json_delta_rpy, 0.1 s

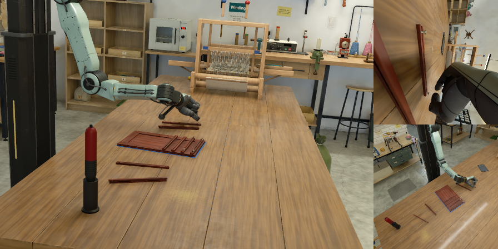R 668 172 34, 74 36 -58, -40 92 6, 1, tips 22 42 128, 24 71 130, 8 52 89, -13 48 80. Base. Camera 1140 -1741 566, -26 93 -28, 96 29 7

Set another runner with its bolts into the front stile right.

{"arm": {"position": {"x": -4.7, "y": 0.4, "z": 0.9}, "rotation": {"roll": -1.0, "pitch": 6.0, "yaw": -2.1}, "grip": 0.02}}
